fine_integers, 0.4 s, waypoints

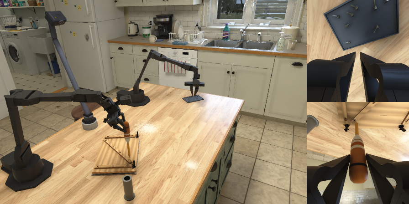R 462 -177 223, 41 29 -87, -58 82 0, 31. L 481 646 62, 0 -12 -99, 88 47 -6, 8. Camera 1051 -849 784, -48 76 -44, 86 51 -5
46182,-17651,22292,-7994,25103,2202,3098,48096,64635,6222,15813,26411,-1583,841

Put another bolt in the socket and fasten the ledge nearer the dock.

46186,-17825,21823,-7995,25097,2209,2657,49085,68710,3859,19195,24741,-269,841
